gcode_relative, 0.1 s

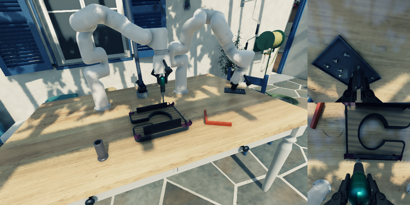R 301 82 218, 0 0 -100, 2 -100 0, 36. L 264 690 43, -21 -3 -98, 13 -99 0, 7. Camera 1072 -184 487, -86 22 -46, 29 95 -8

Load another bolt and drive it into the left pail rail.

T1 G91 G1 X0.1 Y0.6 Z-1.6 A0.0 B0.0 C0.0 S0.0
T2 G91 G1 X-0.4 Y0.1 Z-2.2 A0.0 B0.0 C0.0 S8.4
